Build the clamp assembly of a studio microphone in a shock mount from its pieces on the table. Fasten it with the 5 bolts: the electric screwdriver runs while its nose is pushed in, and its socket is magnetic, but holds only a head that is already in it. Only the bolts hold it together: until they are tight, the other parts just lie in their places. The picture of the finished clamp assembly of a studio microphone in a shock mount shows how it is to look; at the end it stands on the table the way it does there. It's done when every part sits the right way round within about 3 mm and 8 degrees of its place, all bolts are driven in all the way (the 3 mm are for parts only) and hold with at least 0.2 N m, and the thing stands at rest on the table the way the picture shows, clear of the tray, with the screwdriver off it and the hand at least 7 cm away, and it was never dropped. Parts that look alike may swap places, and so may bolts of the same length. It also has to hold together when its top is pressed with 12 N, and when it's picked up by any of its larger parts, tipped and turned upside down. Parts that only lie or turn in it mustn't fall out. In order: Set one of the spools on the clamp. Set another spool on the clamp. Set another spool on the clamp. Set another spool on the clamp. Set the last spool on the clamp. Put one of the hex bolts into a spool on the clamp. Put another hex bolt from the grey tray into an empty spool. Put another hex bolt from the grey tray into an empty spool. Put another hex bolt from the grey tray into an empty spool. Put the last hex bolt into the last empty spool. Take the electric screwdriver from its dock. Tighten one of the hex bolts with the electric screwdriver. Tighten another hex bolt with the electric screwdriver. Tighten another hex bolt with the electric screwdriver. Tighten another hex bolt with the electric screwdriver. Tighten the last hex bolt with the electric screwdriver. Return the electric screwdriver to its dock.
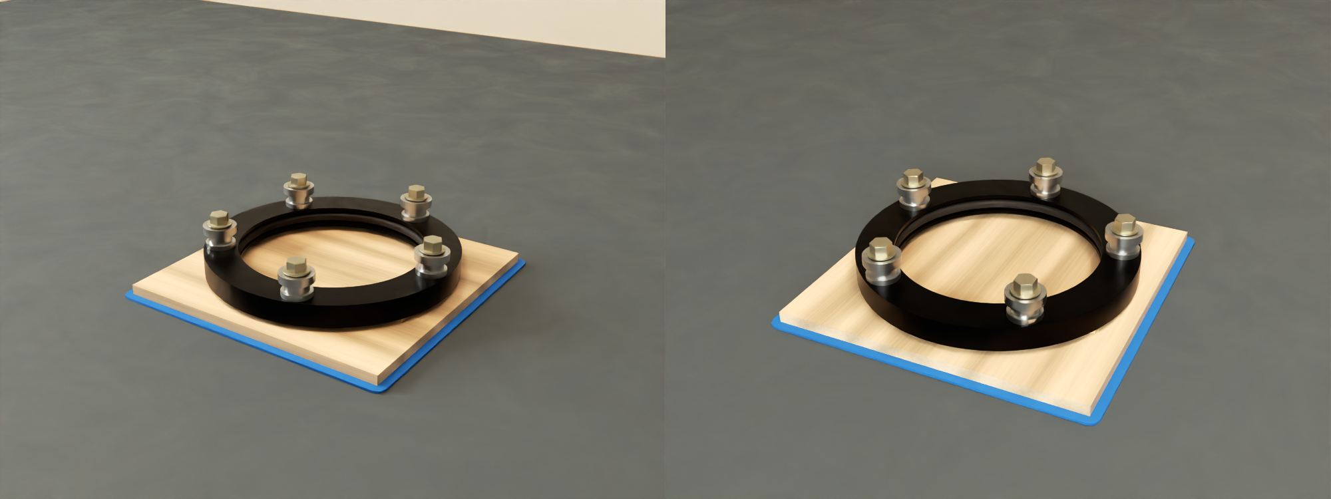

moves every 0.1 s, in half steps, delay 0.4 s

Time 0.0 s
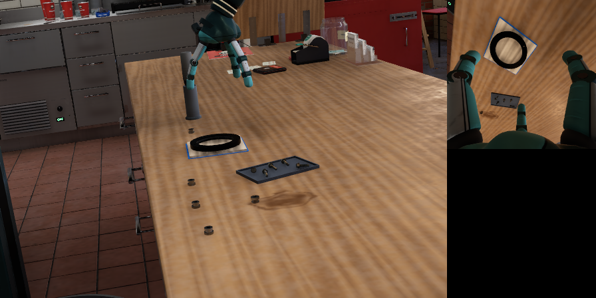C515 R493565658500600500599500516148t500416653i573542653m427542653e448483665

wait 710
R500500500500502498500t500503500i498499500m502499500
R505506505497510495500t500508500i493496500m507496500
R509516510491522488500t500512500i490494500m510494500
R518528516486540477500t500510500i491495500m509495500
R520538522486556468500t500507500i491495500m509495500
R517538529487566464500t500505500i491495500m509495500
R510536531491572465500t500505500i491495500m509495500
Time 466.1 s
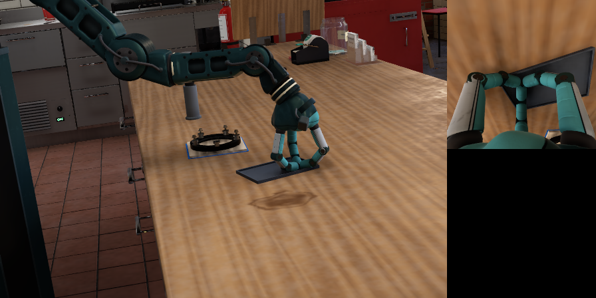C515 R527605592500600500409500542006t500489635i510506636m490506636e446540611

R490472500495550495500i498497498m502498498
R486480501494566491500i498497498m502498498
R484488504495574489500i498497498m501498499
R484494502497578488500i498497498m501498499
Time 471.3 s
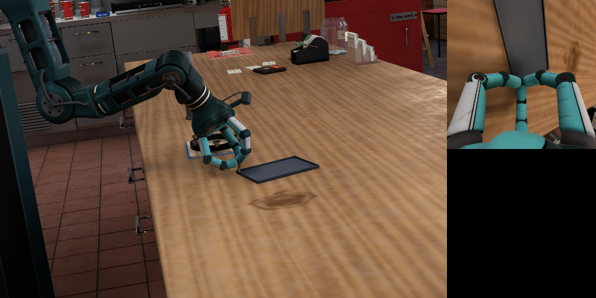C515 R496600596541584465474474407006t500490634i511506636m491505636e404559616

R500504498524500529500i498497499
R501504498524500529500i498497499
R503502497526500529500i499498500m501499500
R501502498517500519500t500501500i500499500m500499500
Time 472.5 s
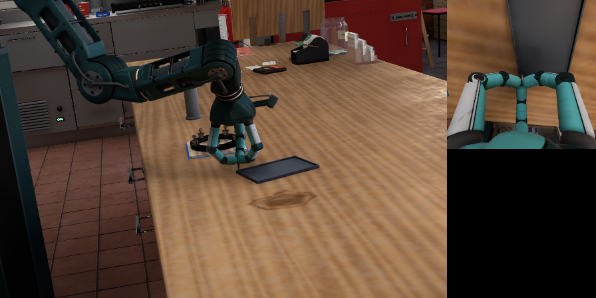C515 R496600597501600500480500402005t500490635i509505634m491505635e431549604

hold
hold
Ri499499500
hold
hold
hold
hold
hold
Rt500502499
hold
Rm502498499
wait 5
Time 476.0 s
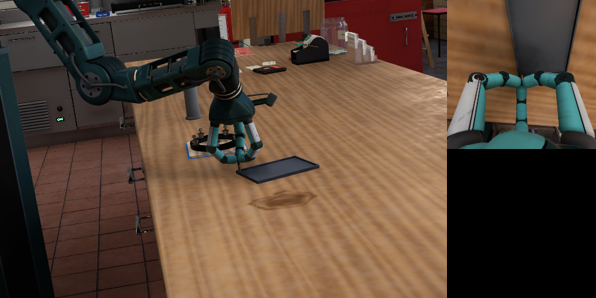C515 R496599596504600499480500402004t500490636i509505635m491505636e429550604

R475484593i500499500
R474492595502500501500i500499500m502498498
R475496593503500505500i500499500m502498498
R476500588503500505500i500499500
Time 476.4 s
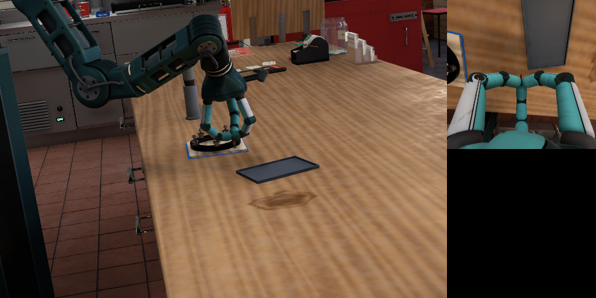C515 R494588602508600499480501402004t500490636i509505635m491505636e427552608

R477508584501500506500i500499500
R483516564i500499500
R490526535500500502500i500499500m502498498
R497530513501500504500i500499500m502498498
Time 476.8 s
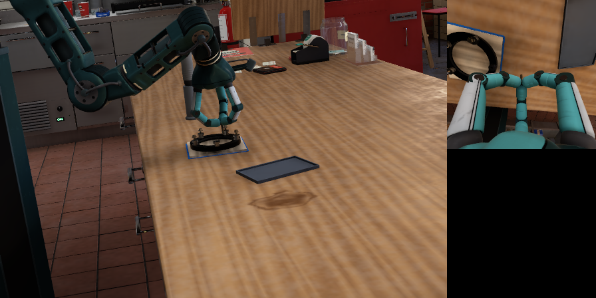C515 R488585625506600500480501402004t500490635i509505635m491505636e422555616

R500526502501500504500i500499500m502498498
R502516500501500504500i500499500m502498498
Ri500499501m502498498
Ri500499501m502498498
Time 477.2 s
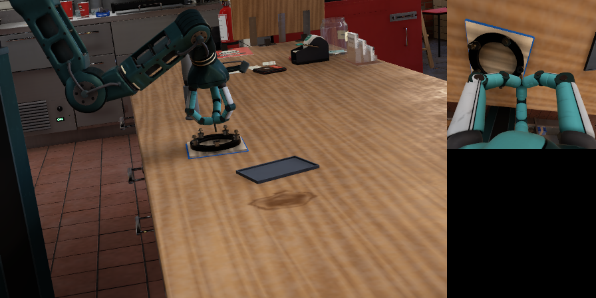C515 R484588639503600500480500402004t500490635i509505635m491505636e418556621

Ri500499501m502498498
Ri500499500m502498498
Ri500499500m502498498
Ri500499500m502498498
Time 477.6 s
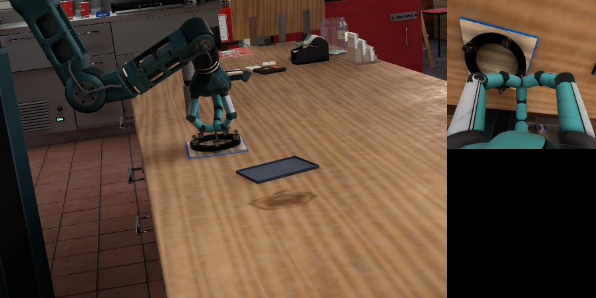C515 R484592640500600500480500402004t500490635i509505635m491505636e418556621

Ri500499501
Ri500499501
Ri500499501m502498498
Ri500499501m502498498
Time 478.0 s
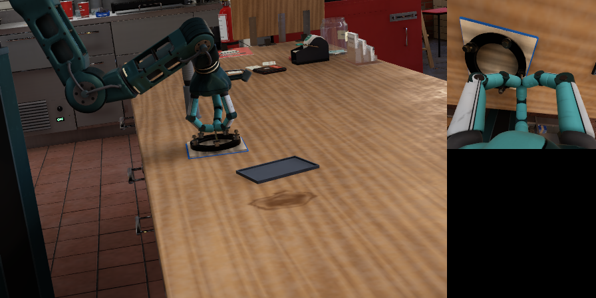C515 R484592640500600500480500402004t500490635i509505635m491505636e418556621

Ri500499501m502498498
Ri500499501m502498498
Ri500499501m502498498
Ri500499501m502498498
Ri500499501m502498498
Ri500499501m502498498
Ri500499501m502498498
Ri500499501
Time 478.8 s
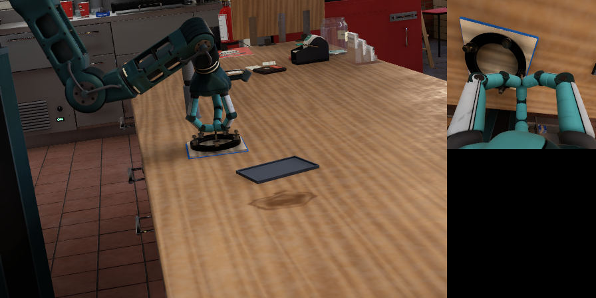C515 R484592640500600500480500402004t500490635i509505635m491505636e418556621

Ri500499501
Ri500499501
Ri500499501
Ri500499501
Ri500499501
Ri500499501
Ri500499501
Ri500499501
Ri500499501
Ri500499501
Ri500499501m502498499
Ri500499501m502498499
Ri500499501m502498498
Ri500499501m502498498
Ri500499501m502498498
Ri500499501m502498498
Ri500499501m502498498
Ri500499501m502498498
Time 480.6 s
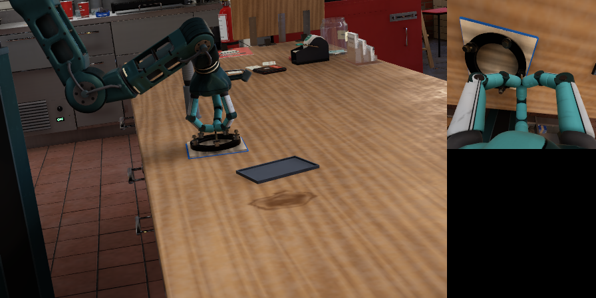C515 R484592640500600500480500402004t500490636i509505635m491505636e418556621

Ri500499501m501498498
R500500498i500499501m501498498
R500502498i500499500m502498498
R500504498i500499501
R500504498i500499501m502498499
R500504500i500499501
R500504500i500499500m502498498
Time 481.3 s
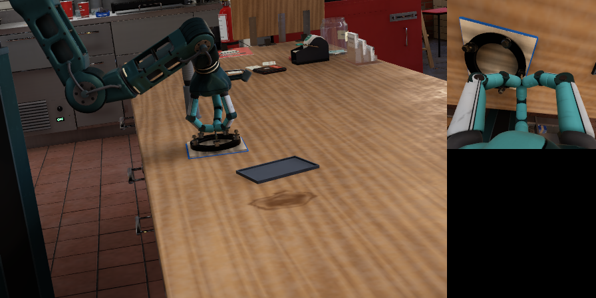C515 R484592640500600500480500402004t500490636i509505635m491505636e418556621

R500504500i500499501m501498498
R500504500i500499501m501498498
R500504500i500499501m501498498
Ri500499500m502498498
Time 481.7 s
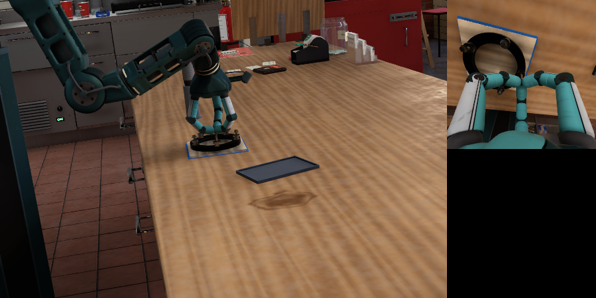C515 R484593639500600500480500402004t500490636i509505635m491505636e418556621

Ri500499501
Ri500499501m501498499
Ri500499501m501498499
Ri500499501m501498499
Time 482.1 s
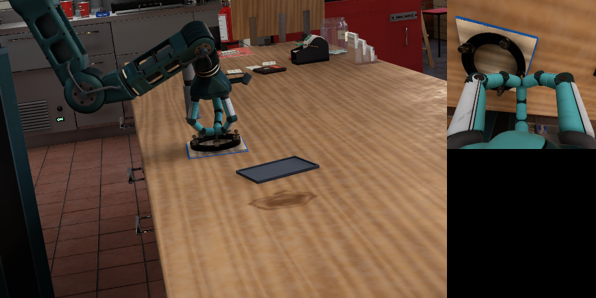C515 R484594639500600500480500402004t500490636i509505635m491505636e418556621

Ri500499500m502498498
Ri500499500m502498498
Ri500499500m502498498
Ri500499501m501498498
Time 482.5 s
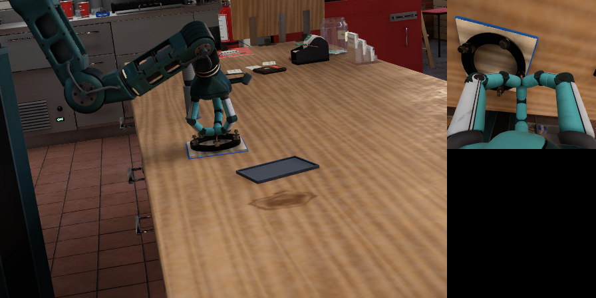C515 R484594639500600500480500402004t500490636i509505635m491505636e418556621

Ri500499501m501498498
Ri500499501m501498499
Ri500499501m502498499
Ri500499501m502498499
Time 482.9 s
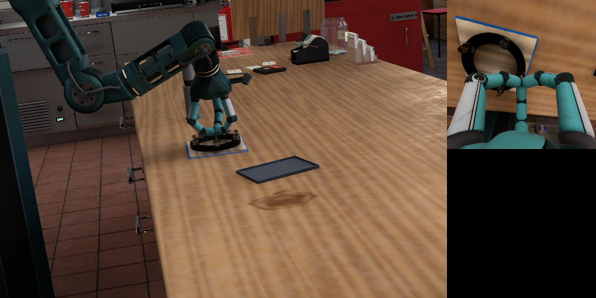C515 R484594639500600500480500402004t500490636i509505635m491505636e418556621

Ri500499500m501498498
Ri500499500m501498498
Ri500499501m501498498
Ri500499501m501498499
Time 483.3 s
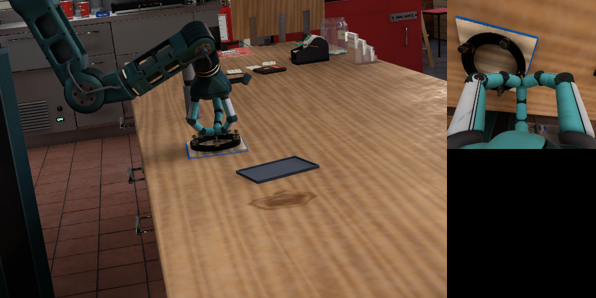C515 R484594639500600500480500402004t500490636i509505635m491505636e418556621

Ri500499501m501498499
Ri500499501m501498499
Ri500499500m501498498
Ri500499500m501498498
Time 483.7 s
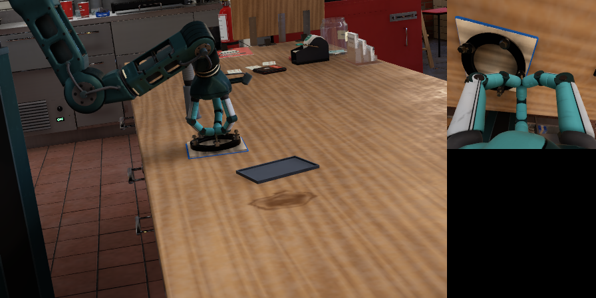C515 R484594639500600500480500402004t500490636i509505635m491505636e418556621

Ri500499501m501498499
Ri500499501m501498499
Ri500499501m501498499
Ri500499501m501498498
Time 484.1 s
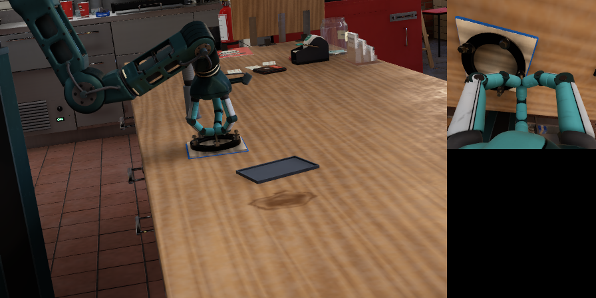C515 R484594639500600500480500402004t500490636i509505635m491505636e418556621

Ri500499501m501498498
Ri500499501m501498499
Ri501499501m501498499
Ri501499501m501498499
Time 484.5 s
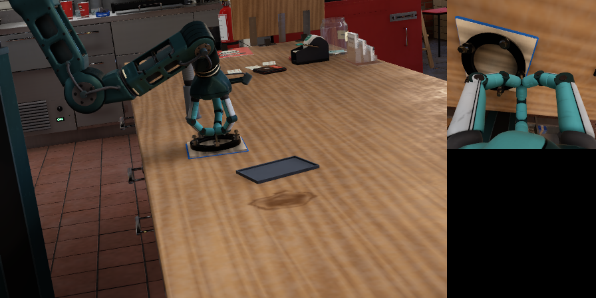C515 R484594639500600500480500402004t500490636i509505635m491505636e418556621

Ri501499501m501498499
Ri501499501m501498499
Ri501499501m501498498
Ri501499501m501498498
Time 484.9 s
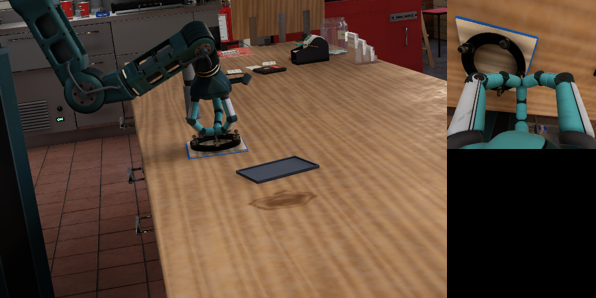C515 R484594639500600500480500402004t500490636i509505635m491505636e418556621

Ri501499501m501498498
Ri501499501m501498499
Ri501499501m501498499
Ri501499501m501498499
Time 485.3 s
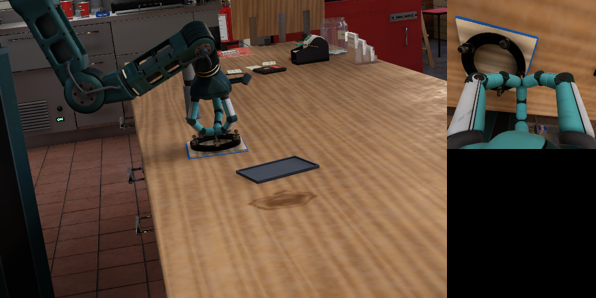C515 R484594639500600500480500402004t500490636i509505635m491505636e418556621

Ri501499501m501498499
Ri501499501m501498499
Ri501499501m501498499
Ri501499501m501498498
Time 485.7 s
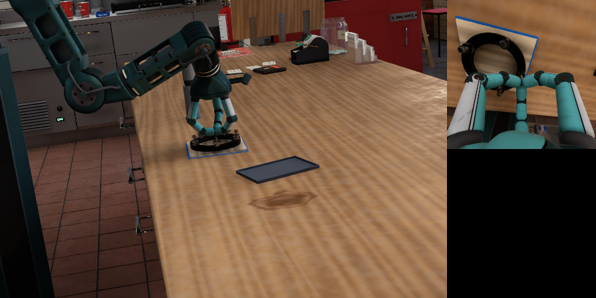C515 R484594639500600500480500402004t500490636i509505635m491505636e418556621

Ri501499501m501498498
R500502500498500499500i501499501m501498499
R500504500i501499501m501498499
R499506502496500499500i501499501m501497499
R499506502496500499500i501499501m501497499
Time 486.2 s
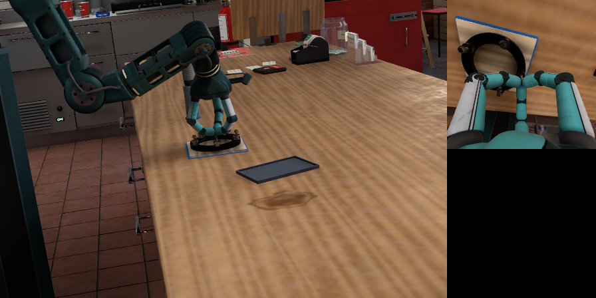C515 R484594639500600500480500402004t500490636i509505635m491505636e418556621

R500506500498500499500i501499501m501497498
R500506500i501499501m501497498
R500506500i501499501m501497498
R500506500i501499501m501497498
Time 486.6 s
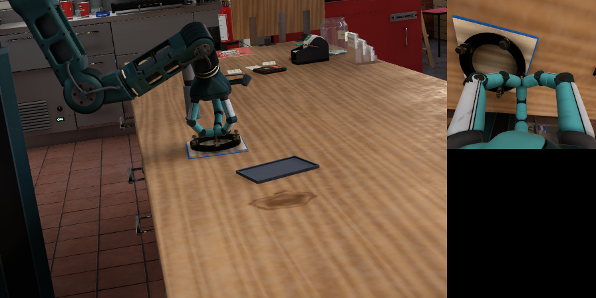C515 R484595640501600497480498402004t500490636i509505635m491505636e417556621

Ri501499501m501497498
R500504500i500499500m501498498
Rt500501499m501499499
Rt500499500m499500500
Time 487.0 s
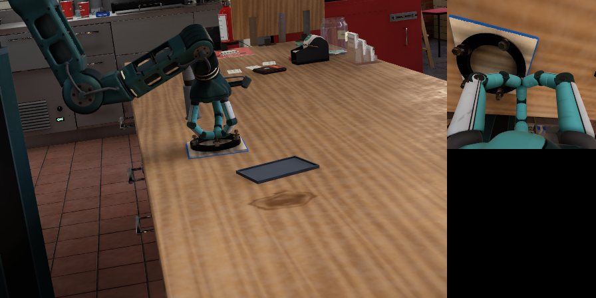C515 R484596640501600497480497402004t500490636i509505635m491505636e416557621

Ri501501500
Rt500498500i502501500m498501500
Rt500497500i503502500m498501500
Rt500495500i504502501m496502500
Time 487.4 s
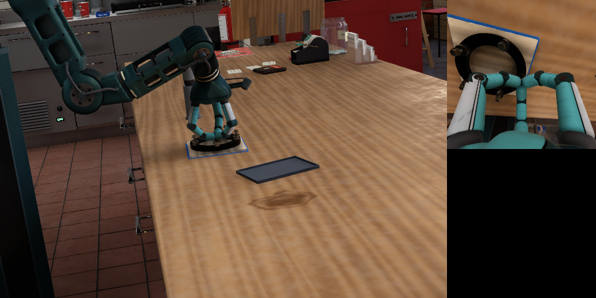C515 R484597640501600497480497402004t500490635i509505635m491505636e416557621

Ri504502501m496502500
hold
Rt500499501i502501501
Rt500499501
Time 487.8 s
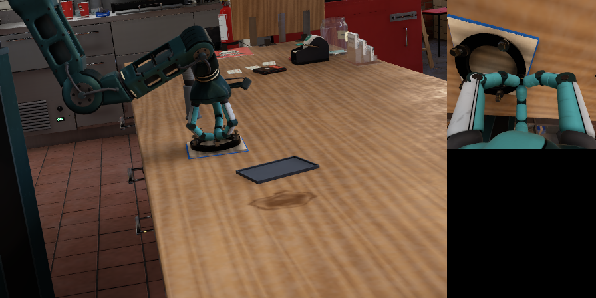C515 R484597640501600497480497402010t500487636i511506635m489506636e416557621

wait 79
R500492500
R500478500e500482500
R500464500e500462500
R500452500e498448500
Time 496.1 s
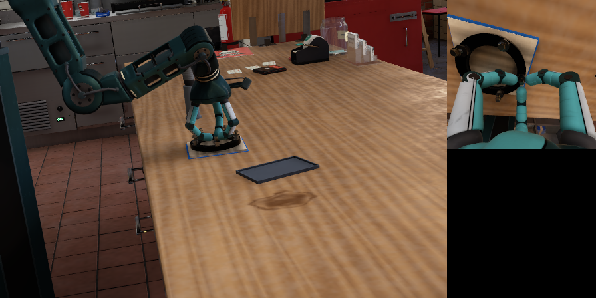C515 R484597640501600497480497402017t500483637i515508636m485508636e416557621

R498444500e498442500
R500440500e498436500
R500442500e498432500
R500448500e494430499
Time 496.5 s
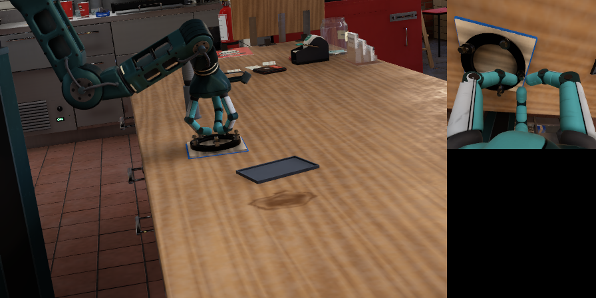C515 R484592640501600497480497402017t500483637i515508636m485508636e416553621

R500456500e494434499
R500468500e492444500
Re492462500
R500496500
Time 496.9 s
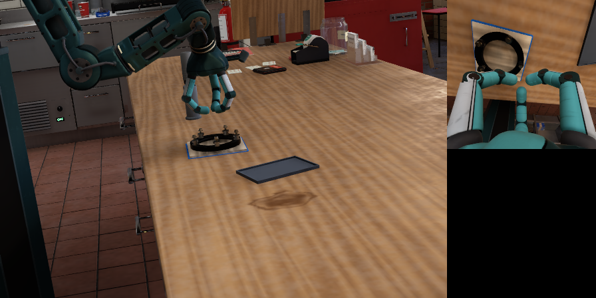C515 R484579640502600497480497402017t500483637i515508636m485508636e417542621

hold
R500500500
hold
hold
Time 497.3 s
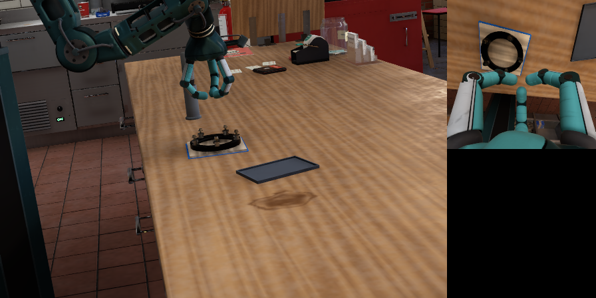C515 R484572640501600497480497402017t500483637i515508636m485508636e417533621

hold
hold
hold
hold
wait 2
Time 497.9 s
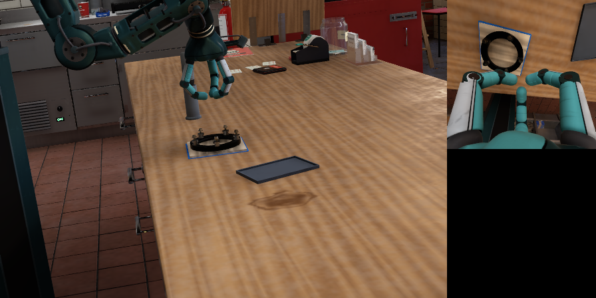C515 R484572640501600497480497402017t500483637i515508636m485508636e416532621

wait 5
R500498500t500498500i502501500m498501500
R498492515t500497500i503501500m497502500
R495486536t500499500i501501500m499501500
R492482551t500496500i504502500m496502500
R490478560t500499500i501501500m499501500
R488474575t500493500i506503500m494503500
R485472588t500499500i501501500m499501500
R482470595502500501500t500494500i505503500m495503500
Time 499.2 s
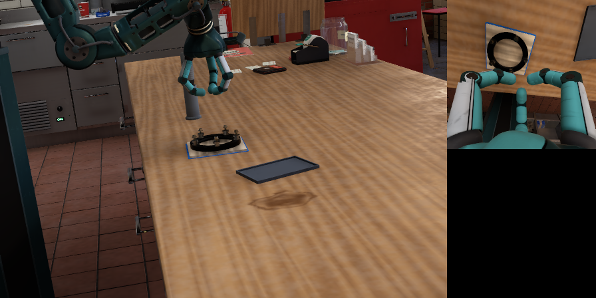C515 R483570645501600497480497402022t500481637i517510636m483510636e416532622

R483468599t500499500i501501500m499501500
R485470598t500494500i505503500m495503500
R483470597t500499500i501501500m499501500
R483472599t500494500i505503500m495503500
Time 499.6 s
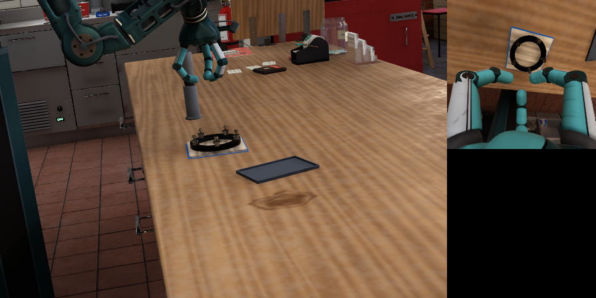C515 R480565662501600497480497402031t500476637i520512636m479512636e417532628

R484474601t500497501i501500500m499500500
R481476599502500500500t500495502i505503503m495503503
R481478599504500499500t500496504i503502501m497502501
R481480599t500495506i507504508m493504508
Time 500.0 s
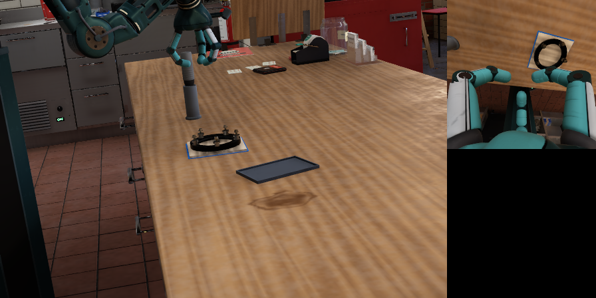C515 R476558684501600497480498402039t500472637i524514636m476514636e421529637

R484482601502500501500t500492511i507504511m493504511
R484484603t500493509i506503510m494503510
R484486601t500496506i504503507m496503507
R484488595
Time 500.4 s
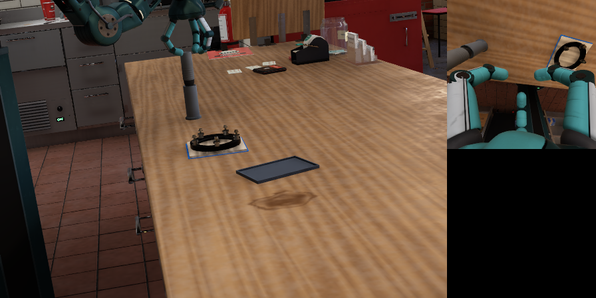C515 R472553706501600498480499402050t500466640i529516638m471516638e423524649

R485488588504500499500
R487492565
R491494539t500499500
R498496519t500498500
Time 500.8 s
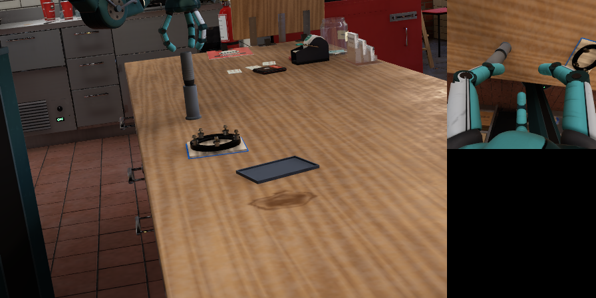C515 R468550729500600499480499402068t500458651i537521651m463521650e426516662

R501498506
hold
R500500498
hold
